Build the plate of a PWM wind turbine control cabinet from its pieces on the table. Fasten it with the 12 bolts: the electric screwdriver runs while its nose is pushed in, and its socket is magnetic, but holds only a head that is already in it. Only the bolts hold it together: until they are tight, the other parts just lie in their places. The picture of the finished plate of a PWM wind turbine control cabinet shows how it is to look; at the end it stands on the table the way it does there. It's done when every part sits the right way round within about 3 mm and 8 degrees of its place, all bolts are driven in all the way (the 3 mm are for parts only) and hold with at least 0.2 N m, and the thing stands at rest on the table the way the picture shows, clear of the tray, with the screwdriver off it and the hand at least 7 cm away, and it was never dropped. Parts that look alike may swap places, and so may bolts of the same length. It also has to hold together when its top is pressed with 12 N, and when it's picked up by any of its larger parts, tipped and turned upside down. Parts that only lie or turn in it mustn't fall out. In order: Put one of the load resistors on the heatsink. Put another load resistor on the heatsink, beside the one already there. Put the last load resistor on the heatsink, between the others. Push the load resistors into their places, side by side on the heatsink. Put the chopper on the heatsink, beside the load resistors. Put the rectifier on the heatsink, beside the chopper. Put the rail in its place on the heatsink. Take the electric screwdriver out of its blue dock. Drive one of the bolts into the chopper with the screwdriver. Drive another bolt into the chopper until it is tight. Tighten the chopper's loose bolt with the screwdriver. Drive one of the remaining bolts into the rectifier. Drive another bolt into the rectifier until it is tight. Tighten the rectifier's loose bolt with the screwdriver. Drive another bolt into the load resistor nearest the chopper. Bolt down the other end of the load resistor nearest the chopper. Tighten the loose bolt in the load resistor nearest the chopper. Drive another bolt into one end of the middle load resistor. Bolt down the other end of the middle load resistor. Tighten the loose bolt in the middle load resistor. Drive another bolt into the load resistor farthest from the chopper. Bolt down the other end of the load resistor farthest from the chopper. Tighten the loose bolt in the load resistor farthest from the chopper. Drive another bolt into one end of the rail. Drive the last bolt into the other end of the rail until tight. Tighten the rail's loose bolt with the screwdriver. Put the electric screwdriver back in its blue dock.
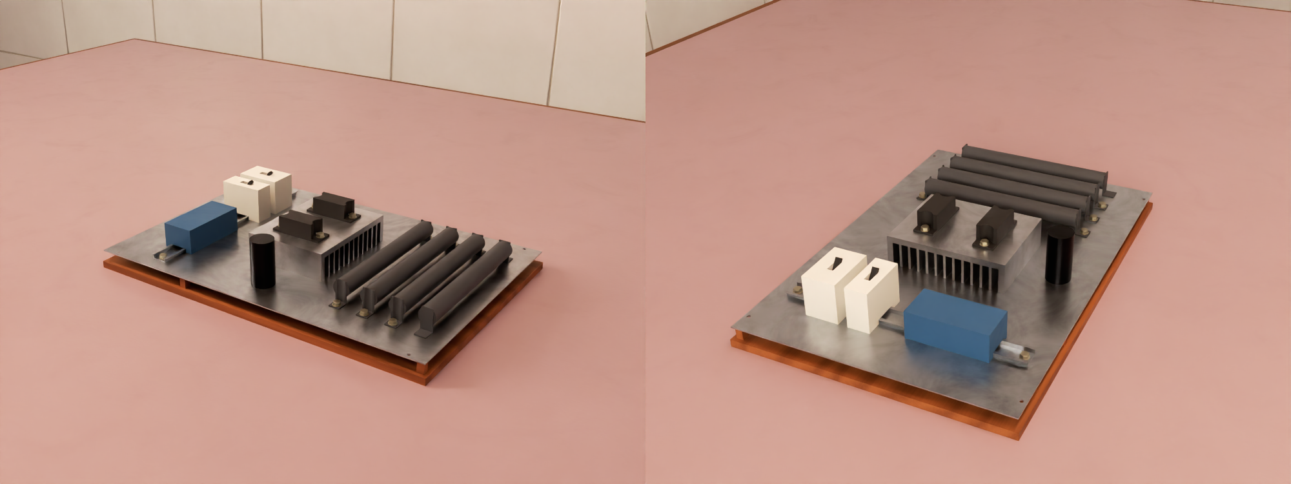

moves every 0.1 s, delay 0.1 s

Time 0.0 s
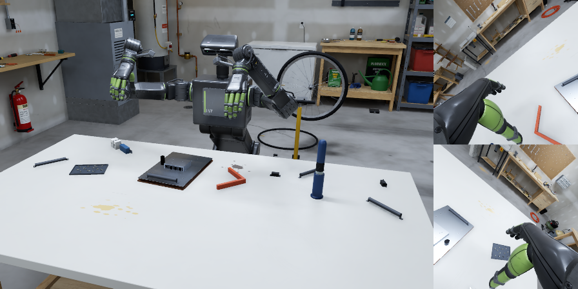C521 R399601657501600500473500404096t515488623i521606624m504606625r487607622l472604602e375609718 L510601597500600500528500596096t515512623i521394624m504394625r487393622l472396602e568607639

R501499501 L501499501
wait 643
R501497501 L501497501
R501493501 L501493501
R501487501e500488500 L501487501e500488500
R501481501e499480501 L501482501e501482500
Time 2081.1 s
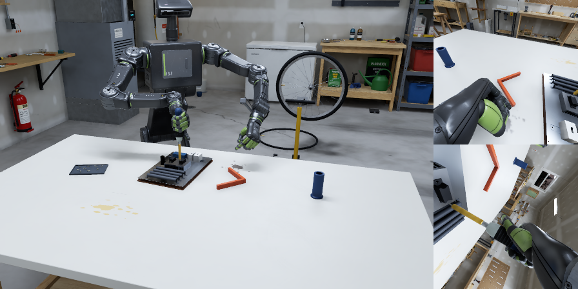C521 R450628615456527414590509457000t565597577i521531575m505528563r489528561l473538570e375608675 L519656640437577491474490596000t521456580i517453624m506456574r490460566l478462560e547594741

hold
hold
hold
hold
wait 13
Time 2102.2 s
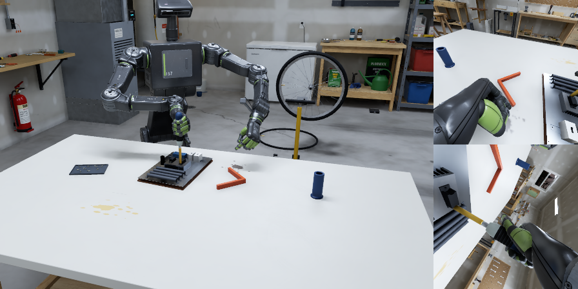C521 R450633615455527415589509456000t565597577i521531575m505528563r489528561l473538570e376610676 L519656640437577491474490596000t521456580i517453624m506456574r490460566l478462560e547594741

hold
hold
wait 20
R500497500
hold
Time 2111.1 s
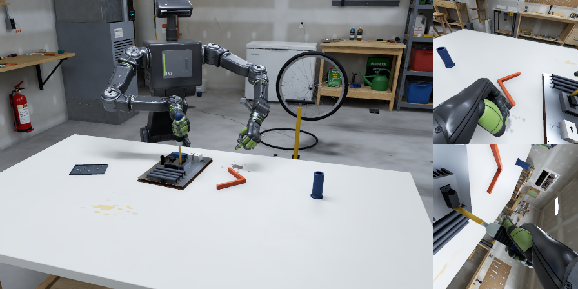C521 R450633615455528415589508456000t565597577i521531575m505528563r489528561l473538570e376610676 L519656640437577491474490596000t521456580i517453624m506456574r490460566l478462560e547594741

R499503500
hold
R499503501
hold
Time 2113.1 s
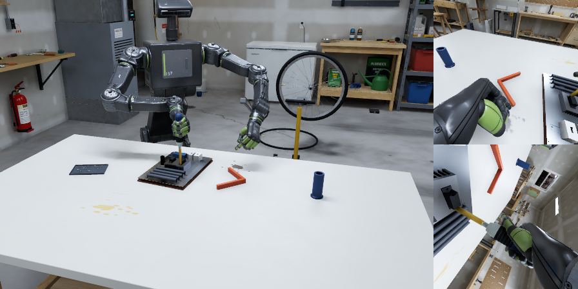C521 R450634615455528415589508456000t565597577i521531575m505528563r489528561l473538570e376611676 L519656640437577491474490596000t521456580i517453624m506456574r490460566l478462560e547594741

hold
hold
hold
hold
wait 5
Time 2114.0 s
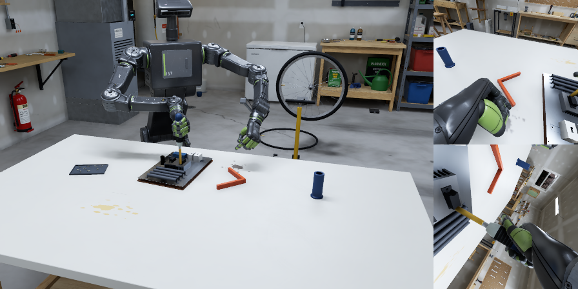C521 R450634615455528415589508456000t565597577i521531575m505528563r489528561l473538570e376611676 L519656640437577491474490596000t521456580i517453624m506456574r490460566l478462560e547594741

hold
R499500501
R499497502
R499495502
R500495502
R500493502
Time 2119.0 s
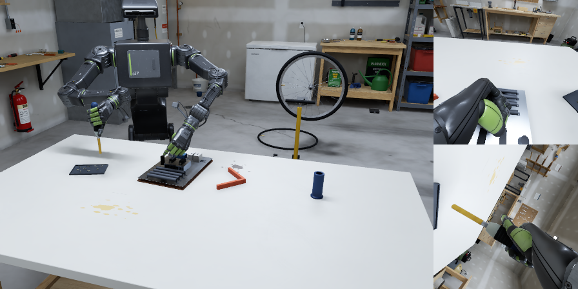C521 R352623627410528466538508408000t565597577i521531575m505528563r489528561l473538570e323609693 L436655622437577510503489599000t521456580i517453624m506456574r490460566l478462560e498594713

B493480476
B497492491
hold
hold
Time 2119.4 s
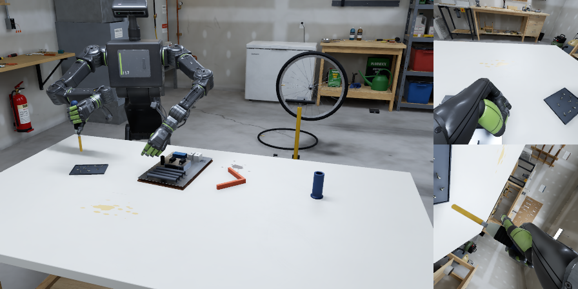C521 R336623632408528471532508406000t565597577i521531575m505528563r489528561l473538570e306609701 L419656622438577514509490599000t521456580i517453624m506456574r490460566l478462560e482594707

hold
hold
hold
hold
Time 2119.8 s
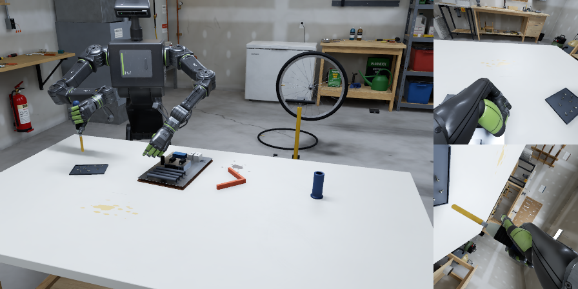C521 R337623632408527471532508406000t565597577i521531575m505528563r489528561l473538570e306609701 L420656622438577514509489599000t521456580i517453624m506456574r490460566l478462560e482594707

hold
hold
hold
hold
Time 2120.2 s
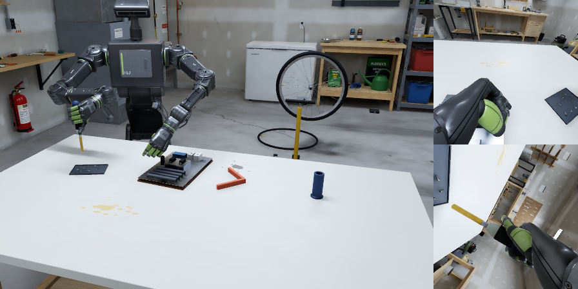C521 R336623632408527471532508406000t565597577i521531575m505528563r489528561l473538570e306609701 L420656622438577514509490599000t521456580i517453624m506456574r490460566l478462560e482594707

hold
hold
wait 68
R500505501
R500514500
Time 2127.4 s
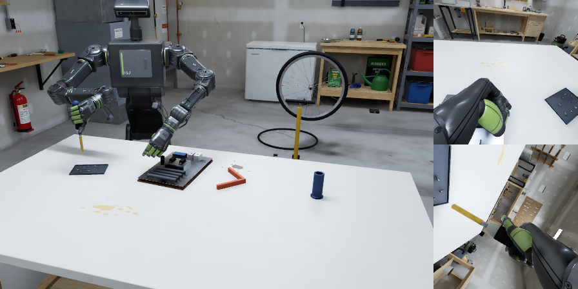C521 R336623632408527471532508406000t565597577i521531575m505528563r489528561l473538570e306609701 L420656622438577514509490599000t521456580i517453624m506456574r490460566l478462560e482594707

R500522499
R500526499
R500524499
R500520499
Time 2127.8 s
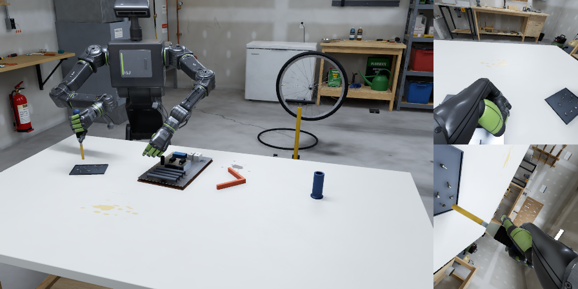C521 R336634631408527472532509406000t565597577i521531575m505528563r489528561l473538570e307613703 L420656622438577514509490599000t521456580i517453624m506456574r490460566l478462560e482594707

R500511500
R500504501
hold
hold
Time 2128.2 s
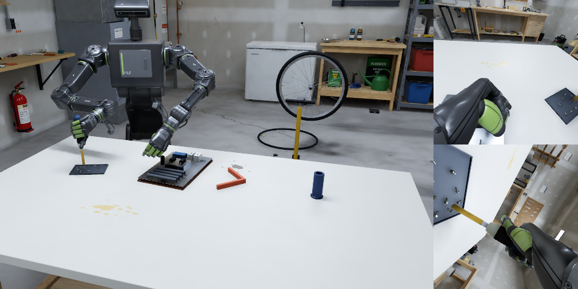C521 R337639631408527471532508406000t565597577i521531575m505528563r489528561l473538570e308616704 L420656622438577514509490599000t521456580i517453624m506456574r490460566l478462560e482594707

hold
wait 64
R500501501
R500505501
R500507502
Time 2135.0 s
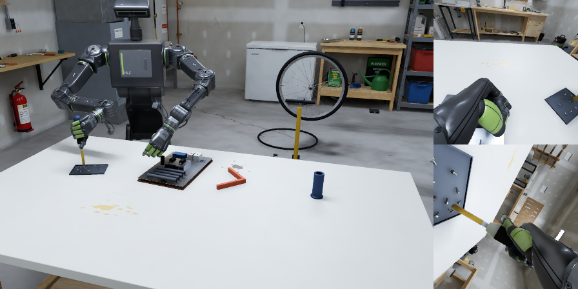C521 R337639631408527471532508406000t565597577i521531575m505528563r489528561l473538570e308616704 L420656622438577514509490599000t521456580i517453624m506456574r490460566l478462560e482594707

R499506502
R499504501
R500502501
R500501501
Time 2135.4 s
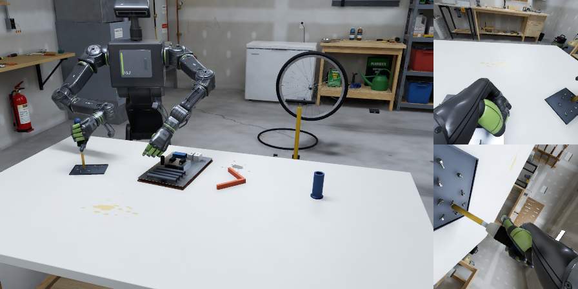C521 R336642631408527472532508406000t565597577i521531575m505528563r489528561l473538570e309617705 L420656622438577514509490599000t521456580i517453624m506456574r490460566l478462560e482594707

R500501501
hold
hold
R502500501
R504499500500499499500
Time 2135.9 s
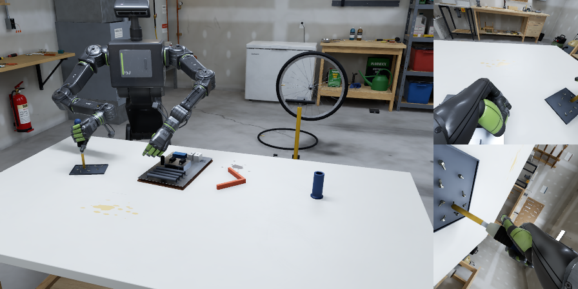C521 R336643631408528471532508406000t565597577i521531575m505528563r489528561l473538570e309617705 L420656622438577514509490599000t521456580i517453624m506456574r490460566l478462560e482594707

R510499498
R515499497500499500500
R518499495500499500500e517497492
R518499493500498500500
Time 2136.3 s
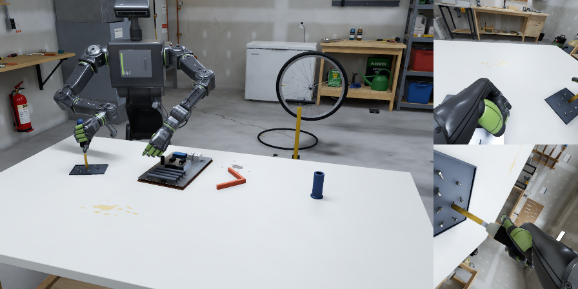C521 R340643630409528470533508406000t565597577i521531575m505528563r489528561l473538570e312618704 L420656622438577514509490599000t521456580i517453624m506456574r490460566l478462560e482594707

R518499491
R517499490
R517499490500498500500
R517500490
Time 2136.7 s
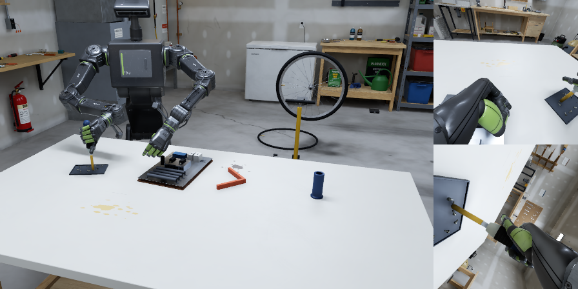C521 R348643626409528469535509407000t565597577i521531575m505528563r489528561l473538570e320616701 L420656622438577514509490599000t521456580i517453624m506456574r490460566l478462560e482594707

R516499491499498499500
R513499493
R509499495
R505499498500499500500
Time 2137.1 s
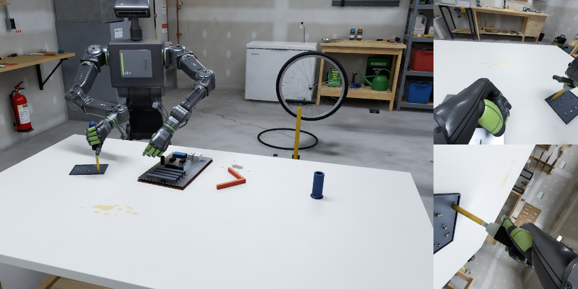C521 R356643621410528467537508407000t565597577i521531575m505528563r489528561l473538570e327616699 L420656622438577514509490599000t521456580i517453624m506456574r490460566l478462560e482594707

R502499500
hold
hold
hold
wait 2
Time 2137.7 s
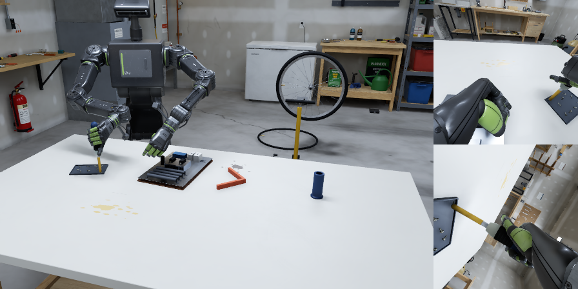C521 R357643620410528466538509408000t565597577i521531575m505528563r489528561l473538570e329615699 L420656622438577514509490599000t521456580i517453624m506456574r490460566l478462560e482594707

hold
hold
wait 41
R500499501500501500500
R500499502500505500500
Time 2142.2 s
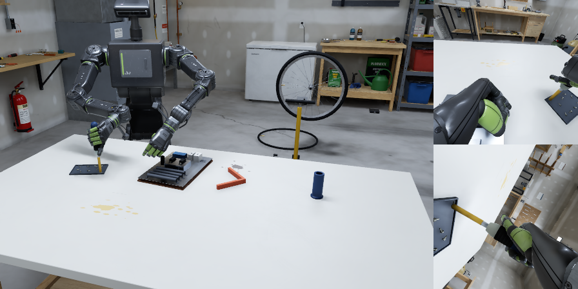C521 R357643620410528466538509408000t565597577i521531575m505528563r489528561l473538570e329615699 L420656622438577514509490599000t521456580i517453624m506456574r490460566l478462560e482594707

R501498503500508500500
R502498502499506500500
R501498500
R500497499
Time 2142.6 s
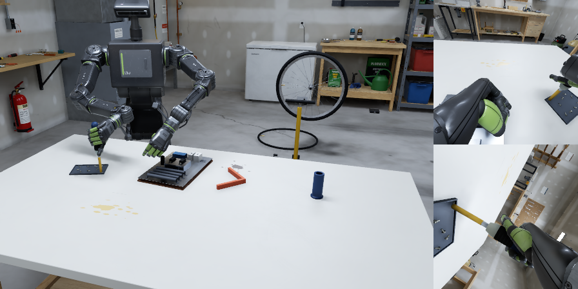C521 R358643621408528473530509405000t565597577i521531575m505528563r489528561l473538570e333615699 L420656622438577514509490599000t521456580i517453624m506456574r490460566l478462560e482594707

R499497499500500500500
hold
hold
R500497501
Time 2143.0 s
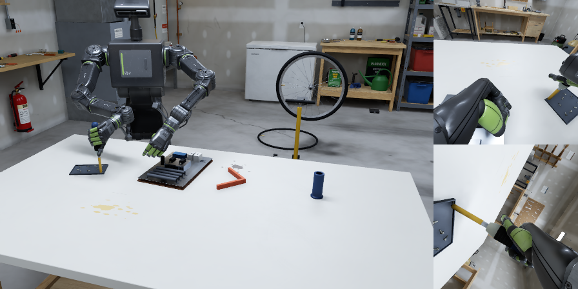C521 R358643620408528474530509405000t565597577i521531575m505528563r489528561l473538570e334615699 L420656622438577514509490599000t521456580i517453624m506456574r490460566l478462560e482594707

hold
hold
R500497501
R500496502
R499494502
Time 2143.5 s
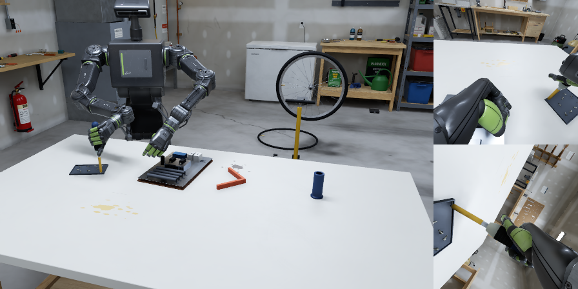C521 R358642620408528474530509405000t565597577i521531575m505528563r489528561l473538570e334615698 L420656622438577514509490599000t521456580i517453624m506456574r490460566l478462560e482594707

R499493502
R500492501
R499492501
R499492501
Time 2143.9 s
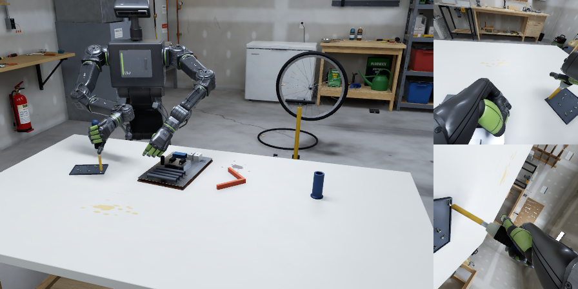C521 R358640621408528474530509405000t565597577i521531575m505528563r489528561l473538570e334614698 L420656622438577514509490599000t521456580i517453624m506456574r490460566l478462560e482594707

hold
R499497502
hold
hold
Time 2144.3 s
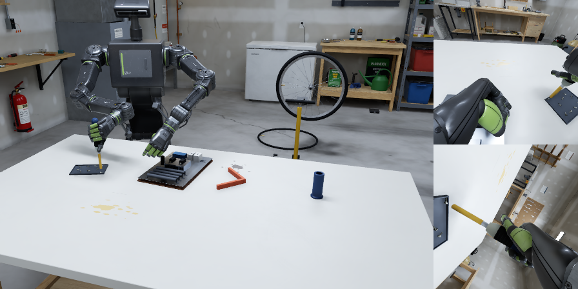C521 R358638621408528474530508405000t565597577i521531575m505528563r489528561l473538570e334613698 L420656622438577514509490599000t521456580i517453624m506456574r490460566l478462560e482594707

hold
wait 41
R496499502499500497500
R491501505497499493500
R486504507495498490500
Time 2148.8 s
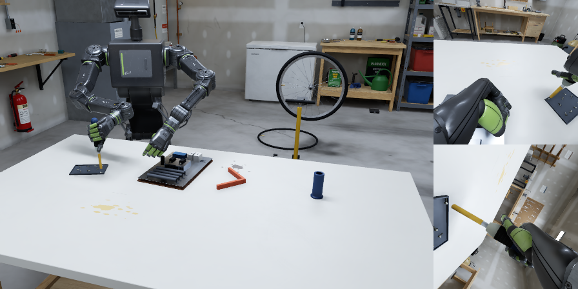C521 R357639621408530473530507405000t565597577i521531575m505528563r489528561l473538570e333614698 L420656622438577514509490599000t521456580i517453624m506456574r490460566l478462560e482594707

R484505507494497488500
R482506507493496486500e467507510
R481507507493496485500
R481509507493496485500
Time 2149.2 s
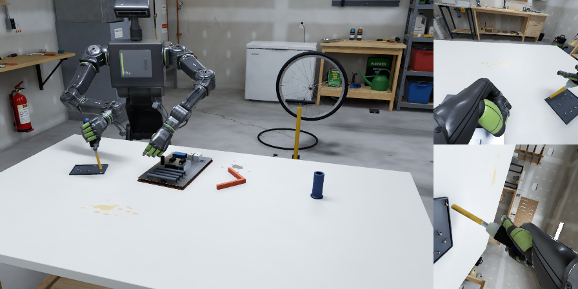C521 R351643623417543465535492407000t565597577i521531575m505528563r489528560l473538570e320617701 L420656622438577514509490599000t521456580i517453624m506456574r490460566l478462560e482594707

R481509506493496485500
R482510506493496485500
R483512506492496485500
R484513505492496485500
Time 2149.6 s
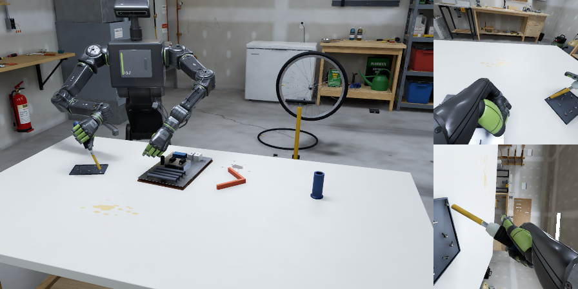C521 R344648625431557455537474411000t565597577i521531575m505528563r489528560l473538570e306621709 L420656622438577514509490599000t521456580i517453624m506456574r490460566l478462560e482594707

R484514505493496485500
R485515504493496484500
R487516503493496484500e482503517
R488516502493496485500
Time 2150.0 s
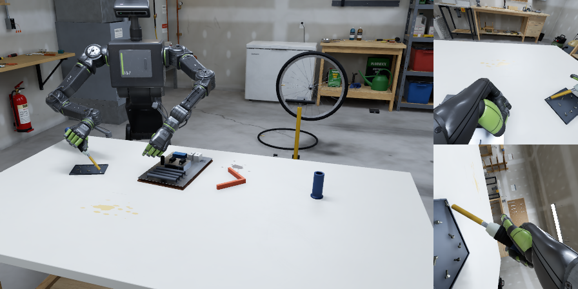C521 R338656626448565445534456417000t565597577i521531575m505528563r489528560l473538570e295624718 L420656622438577514509490599000t521456580i517453624m506456574r490460566l478462560e482594707

R488517502493496486500
R489517502493497486500
R491515501493497487500
R493512500494497489500
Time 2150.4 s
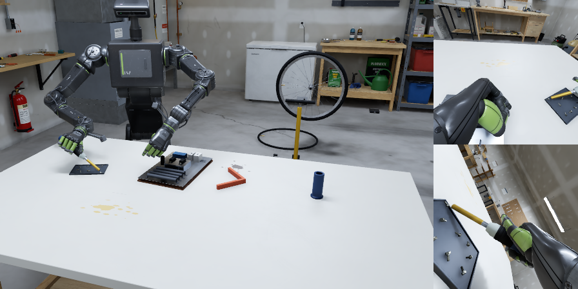C521 R334664626465568435527441424000t565597577i521531575m505528563r489528560l473538570e289626726 L420656622438577514509490599000t521456580i517453624m506456574r490460566l478462560e482594707

R496510501496497491500
R498505501498498494500
R499501501
hold
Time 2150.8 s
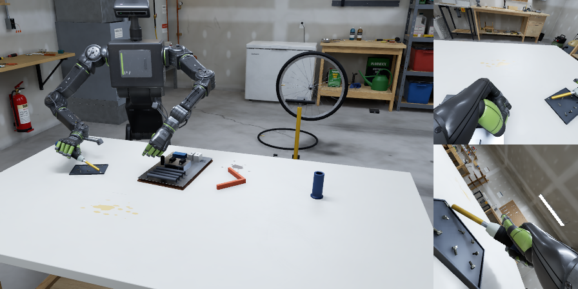C521 R332668625475568431523435428000t565597577i521531575m505528563r489528560l473538570e288628730 L420656622438577514509490599000t521456580i517453624m506456574r490460566l478462560e482594707

hold
hold
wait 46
R502500501500501500500
R503502501
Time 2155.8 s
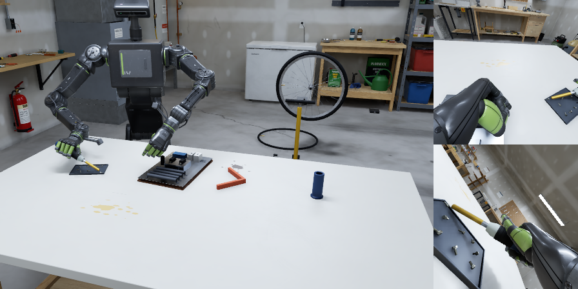C521 R332668625475568431523435428000t565597577i521531575m505528563r489528560l473538570e288628730 L420656622438577514509490599000t521456580i517453624m506456574r490460566l478462560e482594707

R504503501
R503503500
R502502500
R501501501e502499496
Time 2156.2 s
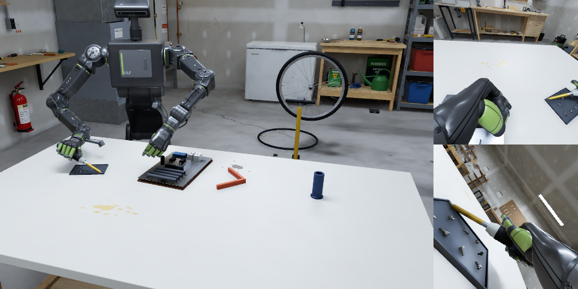C521 R334670625474568431522435428000t565597577i521531575m505528563r489528560l473538570e290629729 L420656622438577514509490599000t521456580i517453624m506456574r490460566l478462560e482594707

R501501501
hold
R501499499
hold
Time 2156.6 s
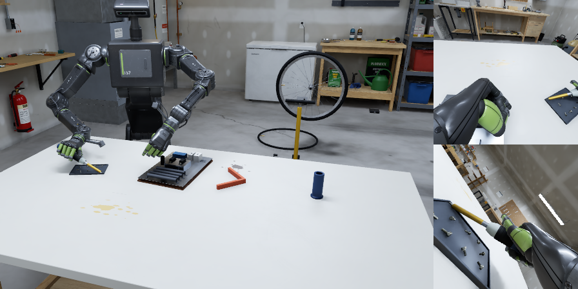C521 R334671625475568431522434428000t564597577i521531575m505528563r489528560l473538570e290629729 L420656622438577514509490599000t521456580i517453624m506456574r490460566l478462560e482594707

R501499499
hold
hold
hold
hold
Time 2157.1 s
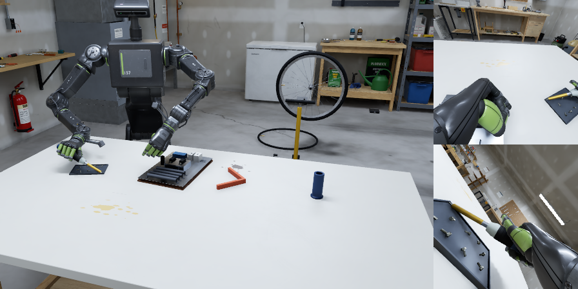C521 R334671624476568431522435428000t564597577i521531575m505528563r489528560l473538570e290629728 L420656622438577514509490599000t521456580i517453624m506456574r490460566l478462560e482594707

hold
hold
hold
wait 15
R500499501502503500500
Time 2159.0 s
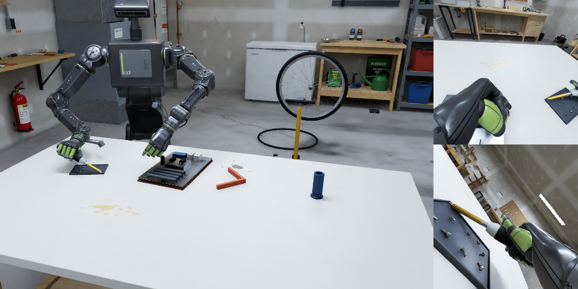C521 R334671624476568431522435428000t564597577i521531575m505528563r489528560l473538570e290629728 L420656622438577514509490599000t521456580i517453624m506456574r490460566l478462560e482594707

R500500502506505500500
R500500502507505499500
R500501503507505499500
R500501503507505499500
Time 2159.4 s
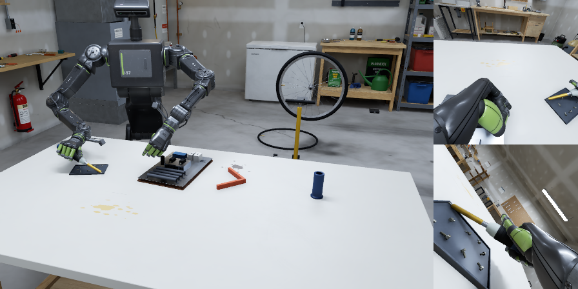C521 R334672625475573436518439423000t565597577i521531575m505528563r489528560l473538570e290629728 L420656622438577514509490599000t521456580i517453624m506456574r490460566l478462560e482594707

R500501503507505499500
R500500503505504500500
R500498504504503500500
R500498503504503500500
